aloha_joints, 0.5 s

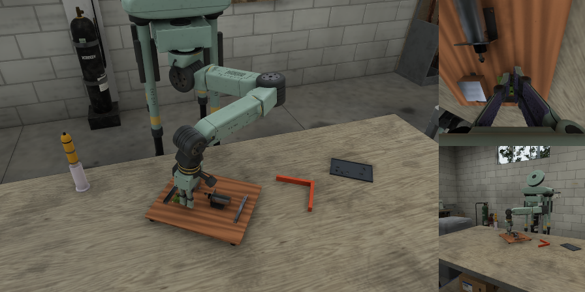R joints -43 96 92 108 77 87 -114, 663 -106 51, -14 -6 -99, 75 -66 -6, 6. Torso joints 620. Base. Camera 1392 -207 779, -78 22 -58, 28 96 -1
[-0.751, 1.671, 1.603, 1.885, 1.336, 1.514, -1.981, 0.05, 0.620, 0.000, 0.000, 0.000]

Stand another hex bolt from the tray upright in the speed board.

[-0.753, 1.666, 1.611, 1.889, 1.343, 1.508, -1.981, 0.00, 0.620, 0.000, 0.000, 0.000]
